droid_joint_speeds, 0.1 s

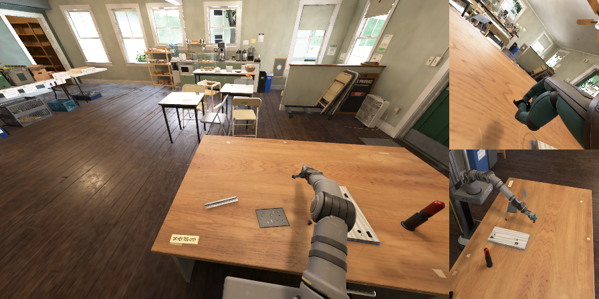R joints 22 64 3 59 66 4 -69, 718 -207 75, 33 -5 -94, 90 -27 33, 0, tips 15 34 90, 16 44 92, 6 37 57. Torso joints 506. Base. Camera 27 170 734, 80 11 -59, 13 -99 0

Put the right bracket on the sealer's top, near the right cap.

[0.17, 0.05, -0.35, -0.05, -0.13, 0.48, -0.23, 1.00, 0.000, 0.000, 0.000, 0.000, 0.000, 0.000, 0.000, 0.000, 0.000, 0.001, 0.000, 0.000, 0.00]
